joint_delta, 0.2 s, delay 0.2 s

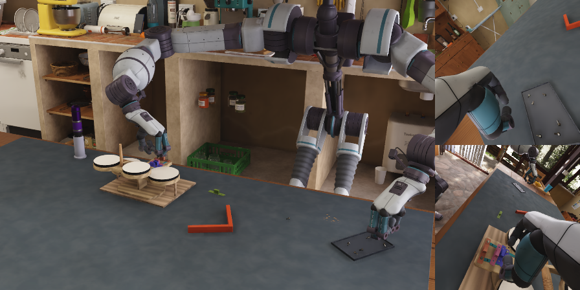R joints 101 74 -84 93 120 -65 -73, 650 -440 863, 0 -1 -100, 16 99 -1, 12, tips 24 35 133, 26 81 136, 9 55 93. L joints 72 59 -46 96 66 -56 3, 781 362 830, 0 0 -100, -91 42 0, 0, tips 24 -44 134, 27 -72 136, 9 -54 93. Torso joints 419. Base. Camera 2017 472 1547, -84 -41 -37, -44 90 0

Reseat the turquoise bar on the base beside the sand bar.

R488520484528495549521500t500501500i500500500m500500499 L501500500500500499500500t500500500m500500500 T499 B500500500
